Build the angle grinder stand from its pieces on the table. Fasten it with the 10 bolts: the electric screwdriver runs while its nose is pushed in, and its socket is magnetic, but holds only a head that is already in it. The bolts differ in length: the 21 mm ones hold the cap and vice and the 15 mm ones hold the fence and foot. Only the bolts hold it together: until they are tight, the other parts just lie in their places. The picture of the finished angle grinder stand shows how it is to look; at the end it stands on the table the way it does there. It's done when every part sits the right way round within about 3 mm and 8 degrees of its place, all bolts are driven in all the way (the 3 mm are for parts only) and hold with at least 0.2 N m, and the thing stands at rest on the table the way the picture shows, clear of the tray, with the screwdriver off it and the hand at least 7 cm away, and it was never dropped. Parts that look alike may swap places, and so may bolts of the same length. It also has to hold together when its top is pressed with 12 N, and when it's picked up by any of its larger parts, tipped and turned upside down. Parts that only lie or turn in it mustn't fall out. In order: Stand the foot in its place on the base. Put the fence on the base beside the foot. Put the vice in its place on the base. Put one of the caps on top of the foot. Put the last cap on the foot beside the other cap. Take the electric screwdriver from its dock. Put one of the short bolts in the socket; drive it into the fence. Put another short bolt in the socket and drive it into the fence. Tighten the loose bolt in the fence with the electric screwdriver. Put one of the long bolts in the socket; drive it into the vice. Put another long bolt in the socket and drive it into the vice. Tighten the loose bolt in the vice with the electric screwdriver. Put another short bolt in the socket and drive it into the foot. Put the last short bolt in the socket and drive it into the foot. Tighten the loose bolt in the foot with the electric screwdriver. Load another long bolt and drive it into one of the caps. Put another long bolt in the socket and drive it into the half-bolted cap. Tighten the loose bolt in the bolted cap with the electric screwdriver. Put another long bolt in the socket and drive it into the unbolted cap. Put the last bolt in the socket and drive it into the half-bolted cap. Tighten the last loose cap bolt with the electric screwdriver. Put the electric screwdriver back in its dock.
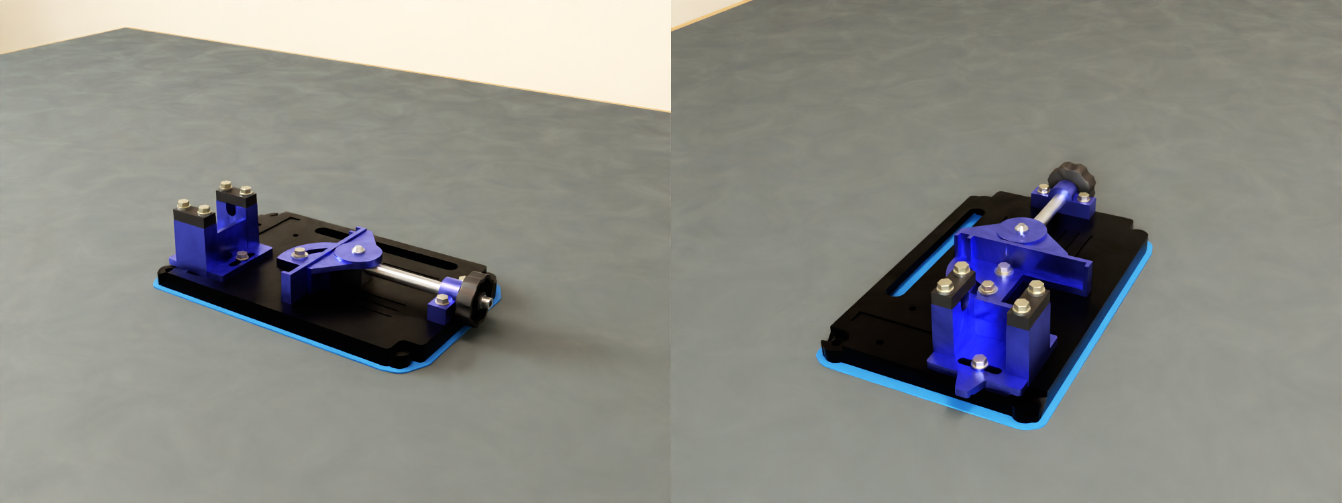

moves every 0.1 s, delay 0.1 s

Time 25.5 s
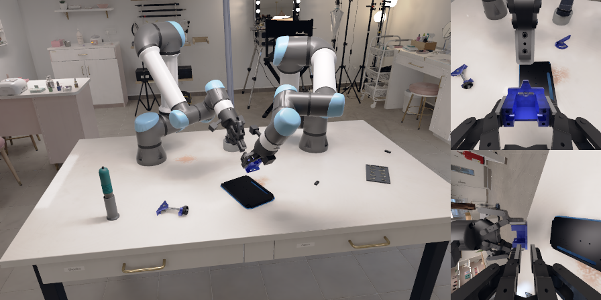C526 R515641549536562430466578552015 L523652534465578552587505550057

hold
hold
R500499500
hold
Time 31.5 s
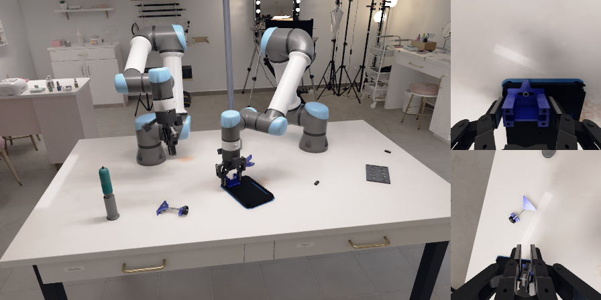C526 R449642543509598482449520584015 L504691568500600500586500551067

L499491500
L499485501
L500480500
L500481500
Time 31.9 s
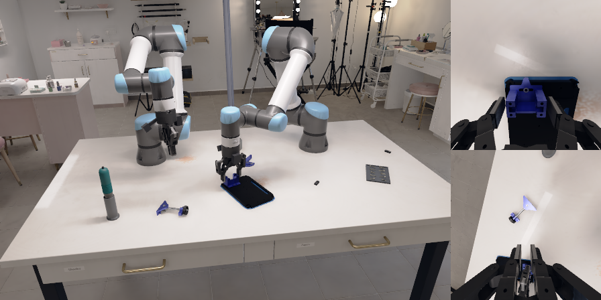C526 R449642543509598482449520584015 L504685568499600500586501551067

L500485500
L499489500
L500495500
hold
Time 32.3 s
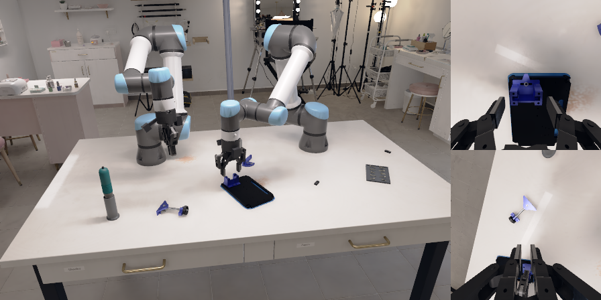C526 R449642543509598482449520584015 L504680568500600500586500551067

hold
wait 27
R500500500500499500540 L500499500
R500501499500496500540 L500496501500501500500
R499503497500491501540 L502493505500503500488
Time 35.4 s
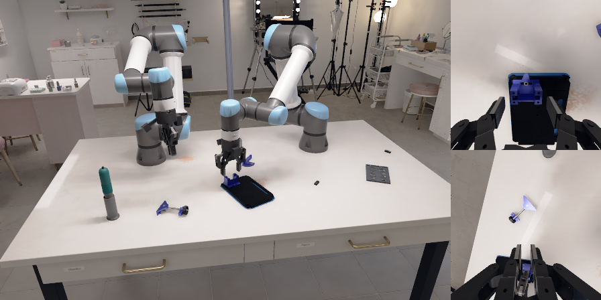C526 R449642543510598482447520582042 L504680568500600500586500551067

R499505495499484502529 L505490512502507500500
R499506494499478503500 L508490521504512499500
R498507494499473503500 L511492530505518499500
R498508493499470503500 L514495538506523500500
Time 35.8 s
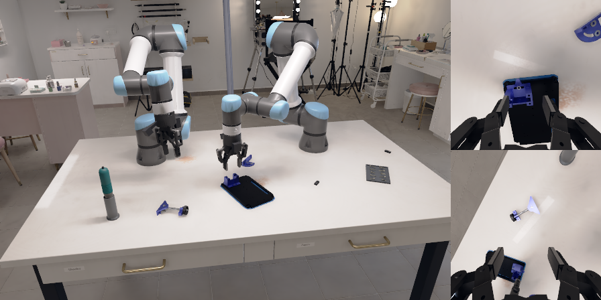C526 R448644541511598484427519566071 L506676575500600503592498539055

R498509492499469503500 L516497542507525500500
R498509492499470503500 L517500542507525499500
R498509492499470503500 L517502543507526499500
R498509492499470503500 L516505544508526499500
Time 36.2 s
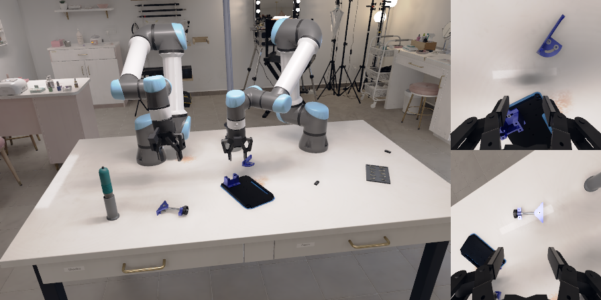C526 R448648537513598488405515526071 L513675593503599512600497502055

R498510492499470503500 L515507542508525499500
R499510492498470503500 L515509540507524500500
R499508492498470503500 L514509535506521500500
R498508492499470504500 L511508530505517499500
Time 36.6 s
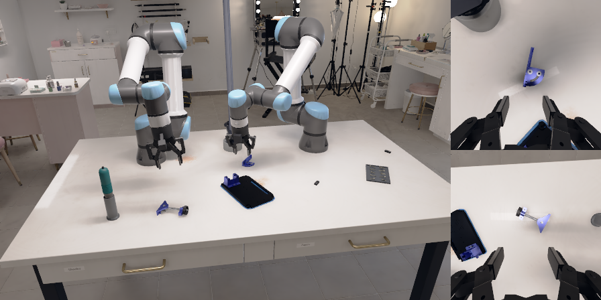C526 R447653534513599492402511481071 L518678611509598519594499465055

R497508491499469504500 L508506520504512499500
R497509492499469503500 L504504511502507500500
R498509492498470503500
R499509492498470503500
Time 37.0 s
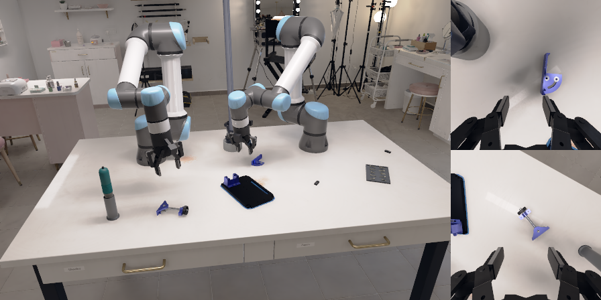C526 R446656530510599496421505439071 L521681619512597522587500451055

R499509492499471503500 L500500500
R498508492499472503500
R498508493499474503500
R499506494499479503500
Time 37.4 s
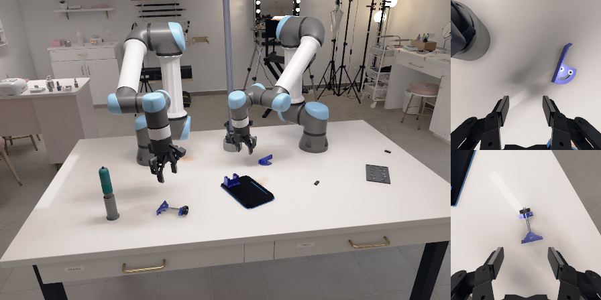C526 R446660526507600498459501409071 L521681619512597522587500451055

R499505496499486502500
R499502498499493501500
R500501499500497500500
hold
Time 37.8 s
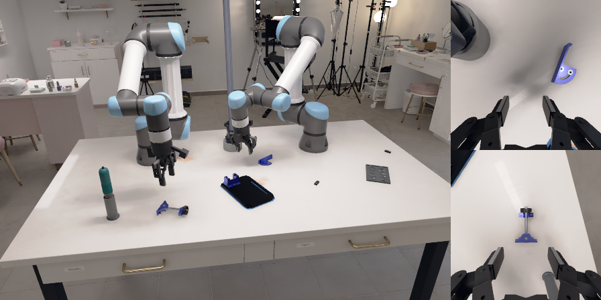C526 R445662525505600498472499404071 L521681619512597522587500451055

hold
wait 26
L501500500
L506500500500503500500
L514501501501506500500
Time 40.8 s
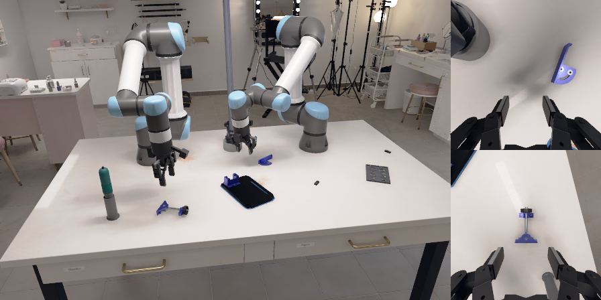C526 R446662525505600498472500404071 L521681619512597522587500451055

L525501502501511500500
L535501503500516500500
L537501503500517499500
L535501503500516499500
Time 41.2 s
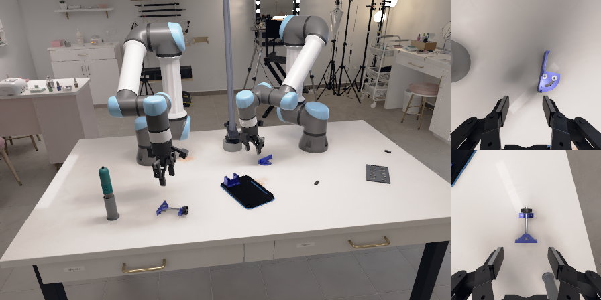C526 R445662525505600498472500404071 L533681621516597520576501435055

L526500502500512499500
L515499501500507499500
hold
L502500500500501499500
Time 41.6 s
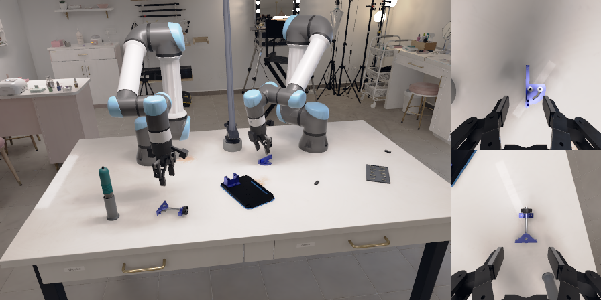C526 R445662525505600498472500404071 L543681622519597517566500425055

L500500500
hold
hold
hold
hold
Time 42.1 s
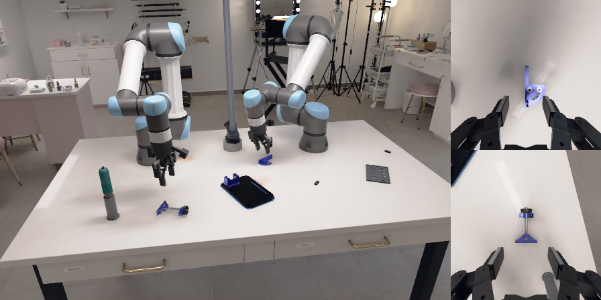C526 R445662525505600498472500404071 L543681622520596517566500424055

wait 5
L500501500500500500460
L501503501500500500460
L501506501500500500460
L502510502
L503513502
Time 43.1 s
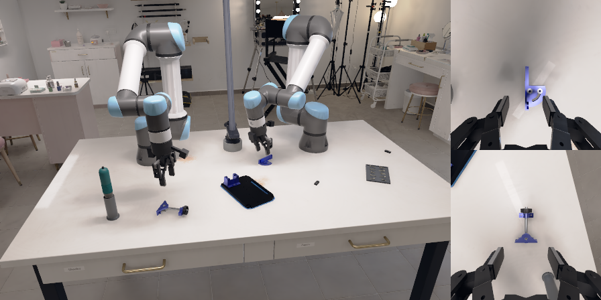C526 R445662525505600498472500404071 L543683622520596518566500424055

L503514502
L503514502499501500481
L503513502
L503510502500500500500
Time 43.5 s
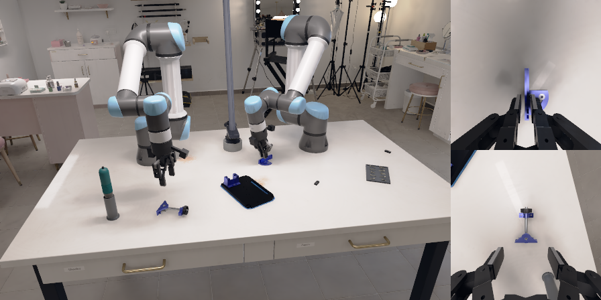C526 R445662525505600498472500404071 L544690623520596517565500424015

L501507501
L500504501
hold
hold
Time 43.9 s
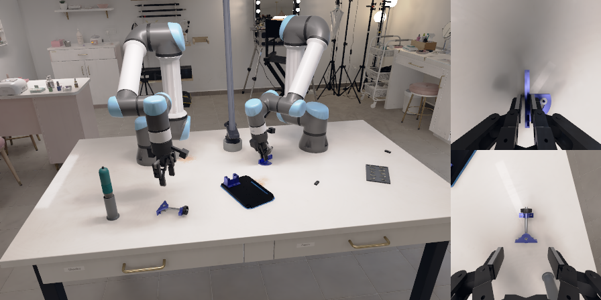C526 R445662525505600498472500404071 L545692623520596517565500424014

hold
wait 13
L500500500500500500486
hold
hold
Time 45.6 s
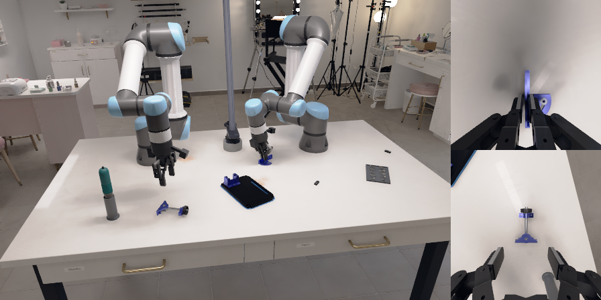C526 R445662525505600498472500404071 L545692624520596517565500424003

hold
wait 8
L500499500
L501495500
L500490499
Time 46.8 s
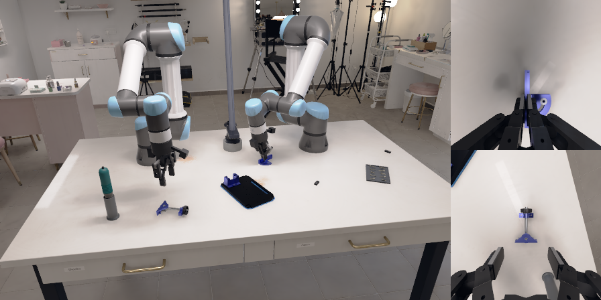C526 R445662525505600498472500404071 L545691624520596517565500424003

L499483498500497500500
L498477495500493500500
L495475489500486500500
L493477484500480500500
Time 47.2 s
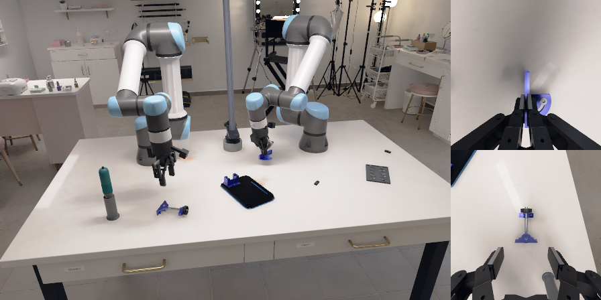C526 R445662525505600498472500404071 L544683622518597518571500429003

L492481479501474499500
L490483476500470499500
L490486475500469500500
L490488475500469500500
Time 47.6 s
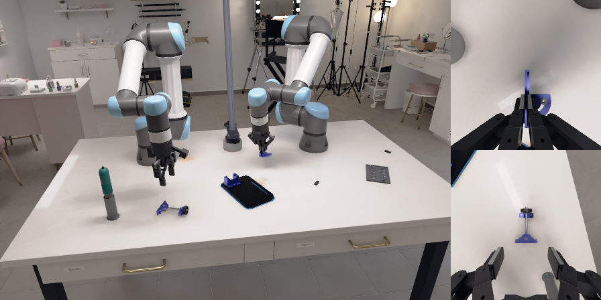C526 R446662525505600498472500404071 L540674611509597525595499469003

L490490475500469500500
L489491475500469500500
L489492475499469500500
L489493475499468500500
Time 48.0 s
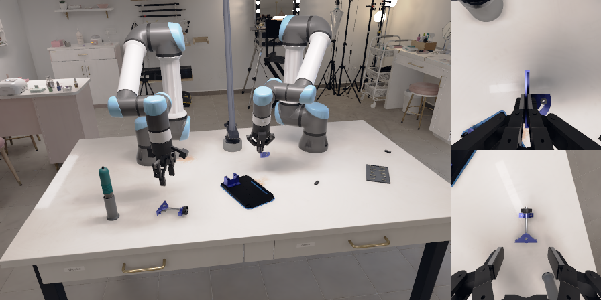C526 R445662525505600498472500404071 L536670600497596526599499515003

L489494474499468501500
L490495475500469501500
L489496474500468500500
L489498475499469500500
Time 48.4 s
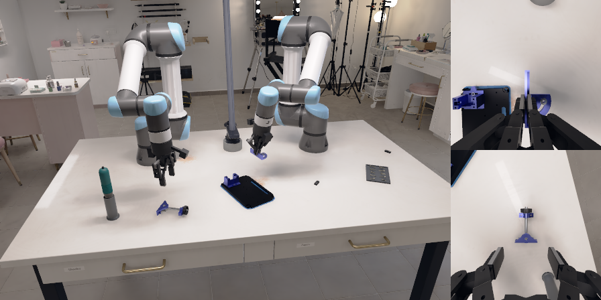C526 R445662525505600498472500404071 L532668589485596522580499559003

L490500475499469500500
L490501475499469500500
L490504475499469500500
L490505475499469500500
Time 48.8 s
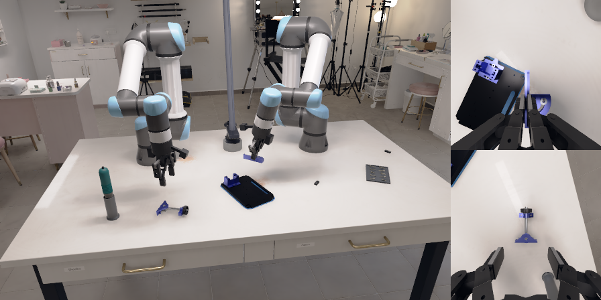C526 R445662525505600498472500404071 L528669577478597512545499589003

L490506475499469500500
L490506475499468500500
L491507475499468500500
L491508475498469500500
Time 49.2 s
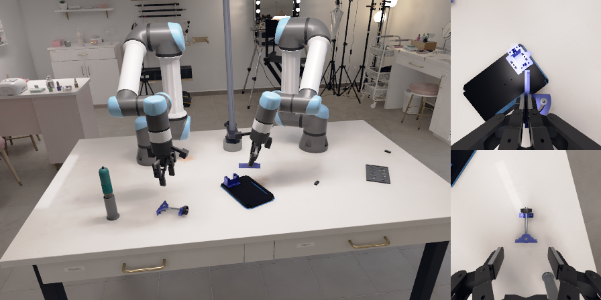C526 R445662525505600498472500404071 L525671568475597503505498600003

L490511476498469500500
L491514477499471500500
L493517481499476500500
L495519485499482500500
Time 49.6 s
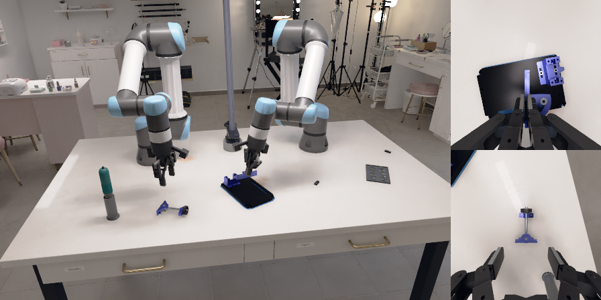C526 R446662525505600498472500404071 L521677556477597490458499591003

L497520492499490500500
L499518497499496500500
L500513499499498500500
L500507500
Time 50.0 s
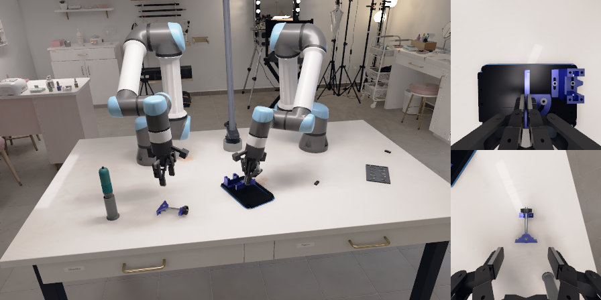C526 R445662525505600498472500404071 L520684554478597487448500586003

L500503500
hold
hold
hold
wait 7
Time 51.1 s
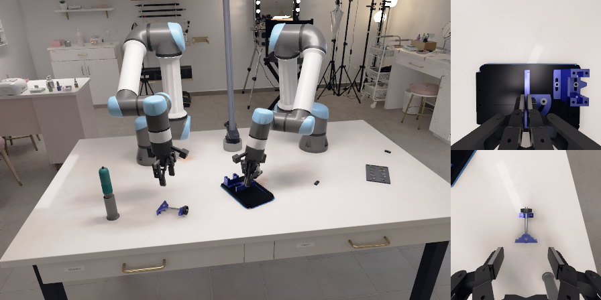C526 R445662525505600498472500404071 L520685554478597487448500586003

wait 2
L500501500
L500502500
L500504499
L500505499500501501500
L500505500
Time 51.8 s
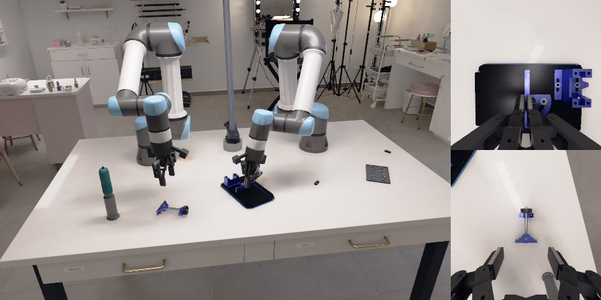C526 R445662525505600498472500404071 L520687553478597487449500586003

L500504500
L500503500
L500503500
L500503500
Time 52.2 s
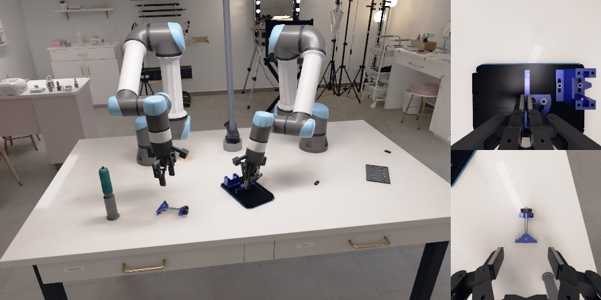C526 R445662525505600498472500404071 L520688553477597487449500586003

L500500500
hold
hold
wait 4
L500500500500500500514
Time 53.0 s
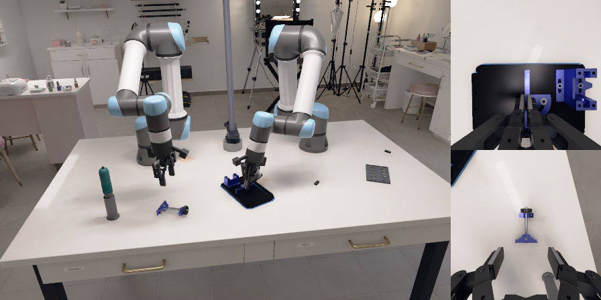C526 R445662525505600498472500404071 L520688553477597487449500586003

L500500500500500500507
hold
hold
L500499500
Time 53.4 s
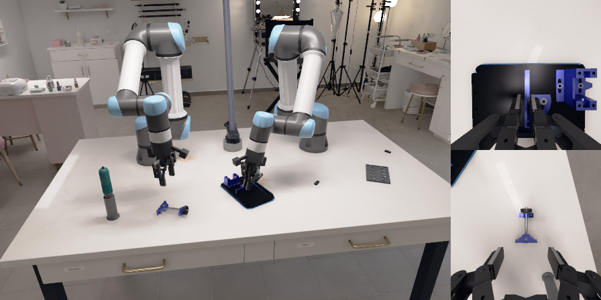C526 R445662525505600498472500404071 L520688553477597487449500586013

L501497501
L502493501
L503488502
L503484502500500500537
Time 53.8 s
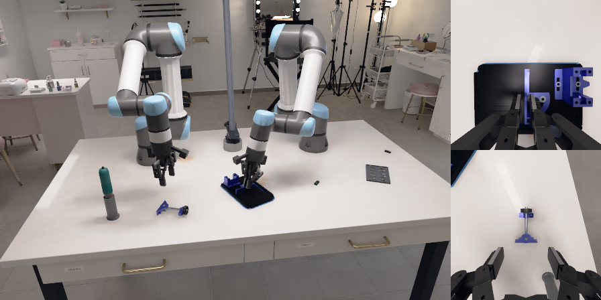C526 R445662525505600498472500404071 L521686554477597487449500586013

L504482502
L505483501
L504487500
L502492500
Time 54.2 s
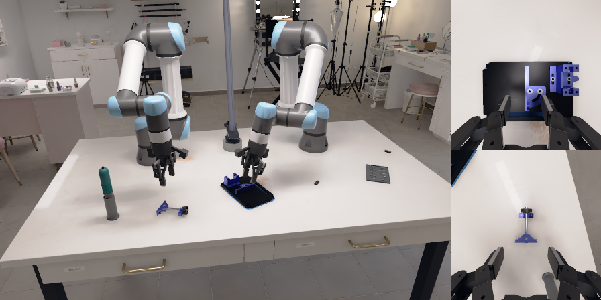C526 R445662525505600498472500404071 L523678555477596487449500586050

hold
L500499500
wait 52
R500501500500500500485 L501499500
R500506500 L502496501
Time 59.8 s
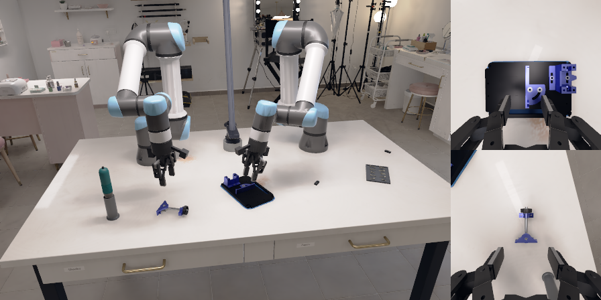C526 R445662525505600498472500404071 L523677555477597487449500586050

R500514500 L505493501501499499520
R501525500 L512490502501498499500
R501532499 L522489503501496498500
R502534498500500500500 L533490505502495497500
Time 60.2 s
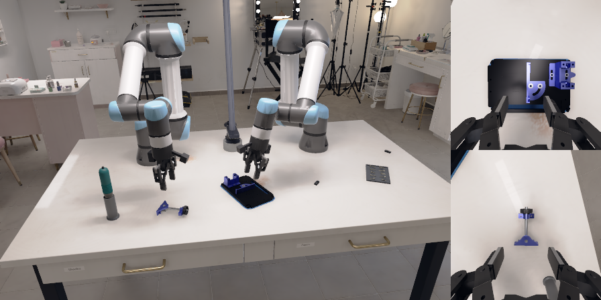C526 R446668525505600498472500404071 L526675555478597487448499585071

R502530498 L541491506503494496500
R502521499 L545492507503494496500
R501512500 L546493508503494496500
L545493508504493496500
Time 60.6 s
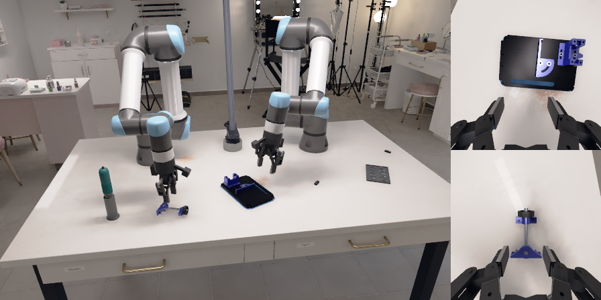C526 R446680524505600499472500404056 L542671558483598489441499581070

R500501500 L545493507504493495500
L546494507504493495500
L547494507503493496500
L546494508503494495500
